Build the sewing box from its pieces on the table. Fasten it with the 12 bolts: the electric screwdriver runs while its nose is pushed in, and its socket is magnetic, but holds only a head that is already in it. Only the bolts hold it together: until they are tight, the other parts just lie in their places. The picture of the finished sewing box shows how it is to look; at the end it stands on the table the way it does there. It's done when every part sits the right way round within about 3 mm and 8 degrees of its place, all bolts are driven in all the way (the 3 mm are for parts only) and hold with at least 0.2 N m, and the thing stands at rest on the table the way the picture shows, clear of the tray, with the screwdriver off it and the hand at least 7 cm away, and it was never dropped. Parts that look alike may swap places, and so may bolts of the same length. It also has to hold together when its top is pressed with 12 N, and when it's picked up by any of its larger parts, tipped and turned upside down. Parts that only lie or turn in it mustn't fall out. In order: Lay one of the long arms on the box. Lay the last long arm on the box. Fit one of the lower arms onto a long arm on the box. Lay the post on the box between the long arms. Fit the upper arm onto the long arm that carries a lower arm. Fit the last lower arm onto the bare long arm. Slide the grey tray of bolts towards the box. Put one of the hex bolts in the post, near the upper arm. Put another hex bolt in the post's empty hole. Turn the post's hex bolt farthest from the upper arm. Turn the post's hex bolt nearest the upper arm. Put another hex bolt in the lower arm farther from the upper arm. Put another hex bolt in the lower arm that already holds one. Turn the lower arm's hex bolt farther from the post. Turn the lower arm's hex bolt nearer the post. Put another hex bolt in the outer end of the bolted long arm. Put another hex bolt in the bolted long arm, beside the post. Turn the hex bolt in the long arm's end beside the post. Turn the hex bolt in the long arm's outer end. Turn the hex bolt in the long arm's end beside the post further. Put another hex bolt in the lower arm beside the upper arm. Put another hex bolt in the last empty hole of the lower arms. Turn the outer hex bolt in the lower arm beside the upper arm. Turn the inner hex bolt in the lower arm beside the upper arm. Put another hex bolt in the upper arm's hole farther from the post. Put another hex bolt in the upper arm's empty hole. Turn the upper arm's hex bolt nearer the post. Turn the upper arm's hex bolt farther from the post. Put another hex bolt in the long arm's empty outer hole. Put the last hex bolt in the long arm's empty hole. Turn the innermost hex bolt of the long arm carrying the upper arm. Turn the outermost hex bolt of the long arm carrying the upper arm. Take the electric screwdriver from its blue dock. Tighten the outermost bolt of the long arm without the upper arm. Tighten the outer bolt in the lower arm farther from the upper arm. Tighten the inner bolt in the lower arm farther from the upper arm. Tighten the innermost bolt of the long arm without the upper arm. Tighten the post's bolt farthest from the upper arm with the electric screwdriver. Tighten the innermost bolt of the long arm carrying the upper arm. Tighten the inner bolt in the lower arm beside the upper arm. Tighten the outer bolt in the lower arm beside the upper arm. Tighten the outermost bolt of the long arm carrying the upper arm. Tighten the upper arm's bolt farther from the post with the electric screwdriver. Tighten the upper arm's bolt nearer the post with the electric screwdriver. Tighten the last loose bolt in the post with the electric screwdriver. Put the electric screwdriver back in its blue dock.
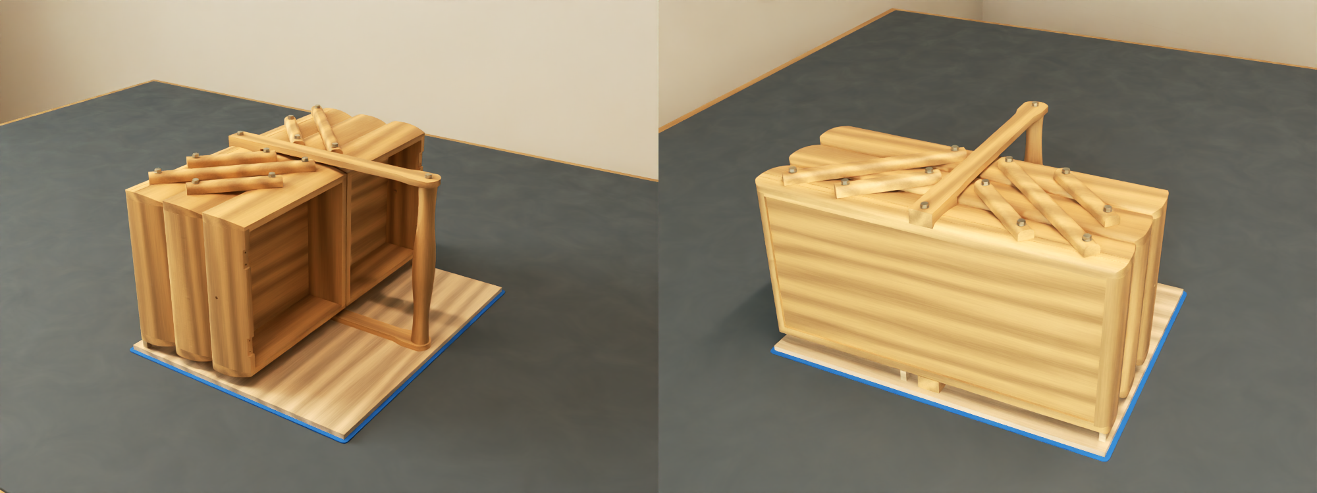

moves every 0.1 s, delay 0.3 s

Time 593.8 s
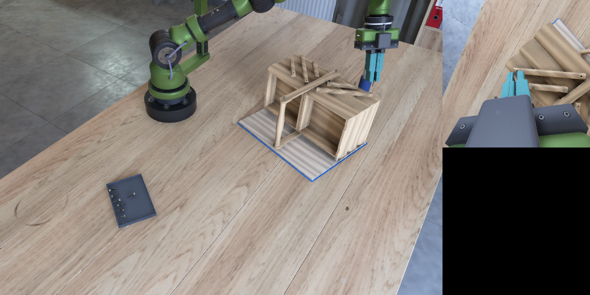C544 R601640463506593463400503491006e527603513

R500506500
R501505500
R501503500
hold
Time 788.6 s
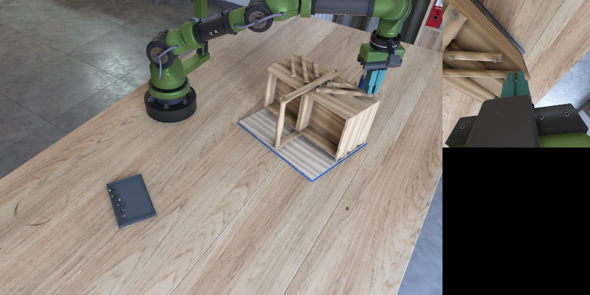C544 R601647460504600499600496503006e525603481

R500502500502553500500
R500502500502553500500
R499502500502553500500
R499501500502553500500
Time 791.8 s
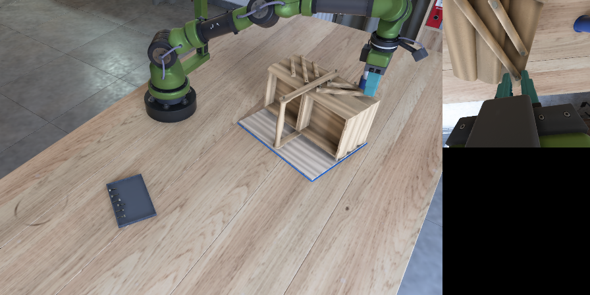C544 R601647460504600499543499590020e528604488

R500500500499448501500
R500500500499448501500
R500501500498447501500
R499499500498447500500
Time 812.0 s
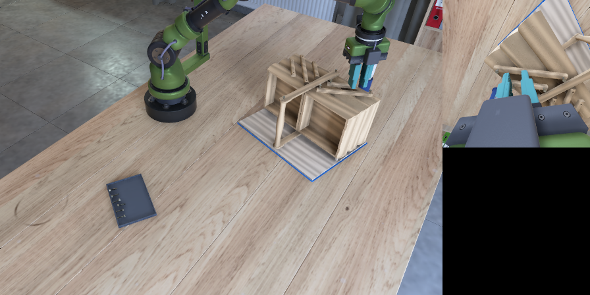C544 R591643462505600500402505482020e515586489

R487500502499482501500
R487501502500482501500
R488500502500482501500
R488500503499481501500
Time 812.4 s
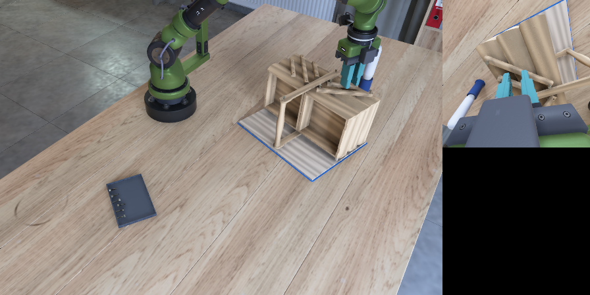C544 R586643463504600501411504455020e511582490

R488500502499481501500
R488499502500482501500
R488499501500482501500
R488500502500481501500
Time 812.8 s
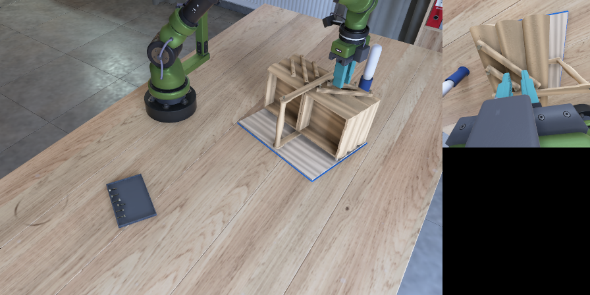C544 R581643464503600501426502433020e506578490

R488500502500481501500
R488500502499482501500
R488500502499482501500
R488501502500482501500
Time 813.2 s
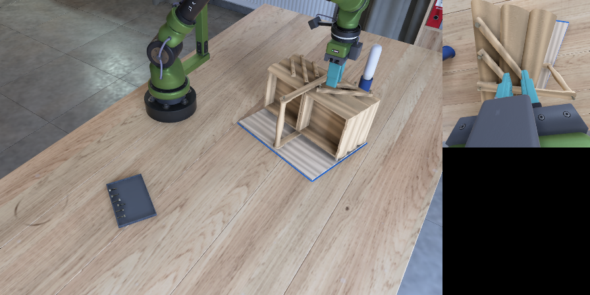C544 R576643465501600501448502415020e502575489

R489504501500483500500
R492507500499487500500
R496509500
R499508500
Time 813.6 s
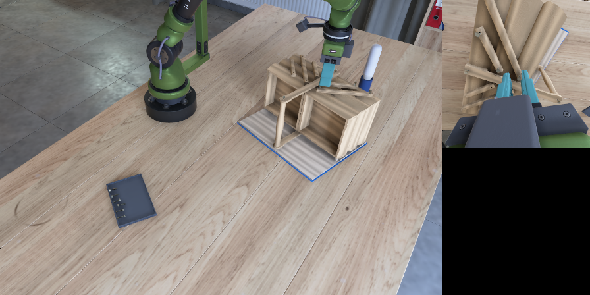C544 R570643466500600501473501404020e498572489

hold
R500501500
hold
hold
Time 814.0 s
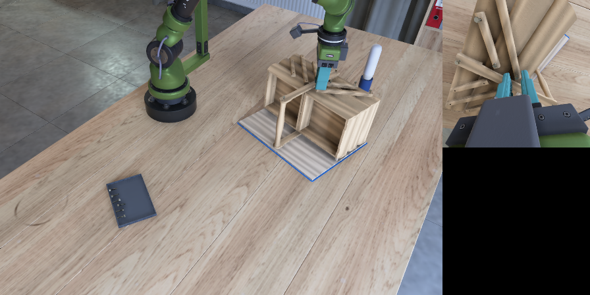C544 R568647466500600500484500401020e496571489

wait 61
R500500499
hold
R500500499500500500480
hold
hold
hold
hold
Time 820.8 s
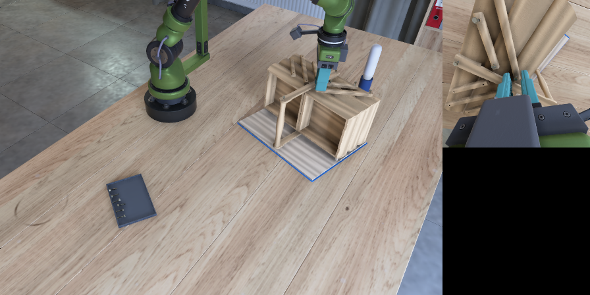C544 R568647465500600500484500401020e496571489

hold
hold
hold
hold
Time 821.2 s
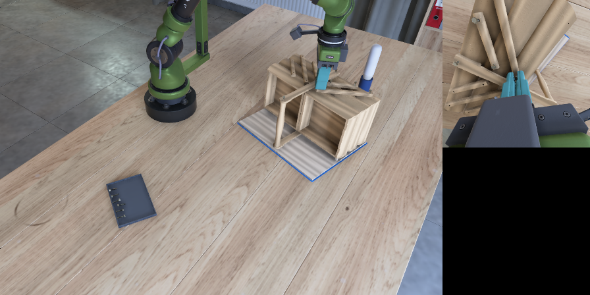C544 R568647465500600500484500401006e496571489

hold
hold
R500499500
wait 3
R500501500
hold
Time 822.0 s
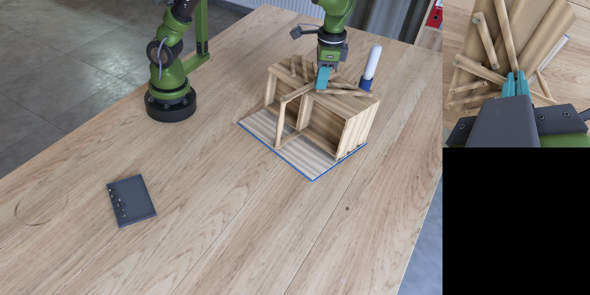C544 R568647465500600500484500401006e496571489

R499501500
R499501500
R500501500
hold
hold
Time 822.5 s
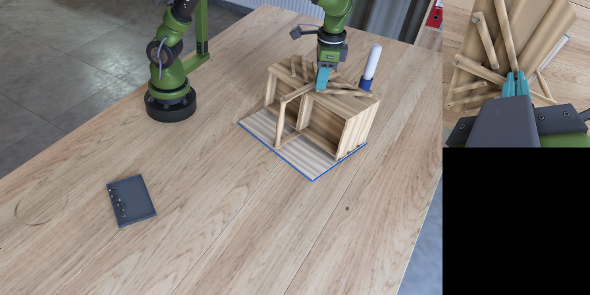C544 R568647465500600500484500401006e496571489

hold
hold
hold
hold
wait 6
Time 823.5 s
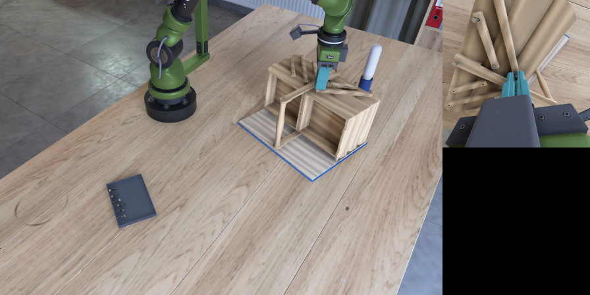C544 R568647465500600500484500401006e496571489

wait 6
R501500500500500500514
hold
hold
hold
hold
hold
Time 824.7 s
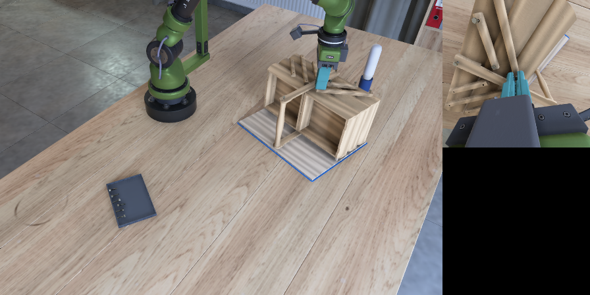C544 R568647465500600500484500401006e496571489

hold
hold
hold
hold
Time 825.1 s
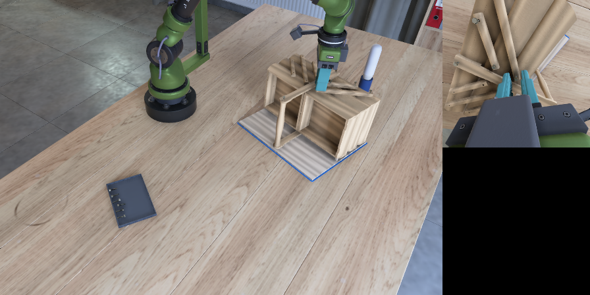C544 R568647465500600500484500401020e496571489

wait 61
R500500500500500500480
hold
hold
hold
hold
hold
hold
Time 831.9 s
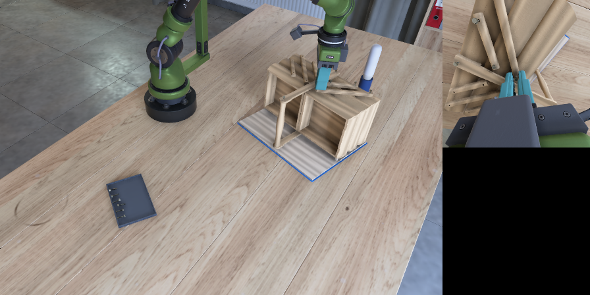C544 R568647465500600500484500401006e496571489

hold
hold
hold
hold
